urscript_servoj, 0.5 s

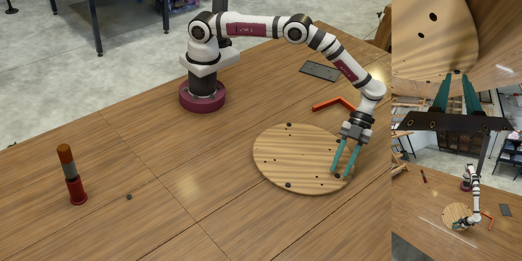R joints -26 72 54 -69 80 97, 541 86 34, 24 -64 -73, 94 34 0, 26. Camera 895 -709 867, -59 45 -67, 60 80 1
servoj([-0.4609, 1.2645, 0.9348, -1.2116, 1.4030, 1.6926])
rq_move(171)

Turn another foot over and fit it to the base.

servoj([-0.3138, 1.1389, 0.9970, -0.7722, 1.2175, 1.4335])
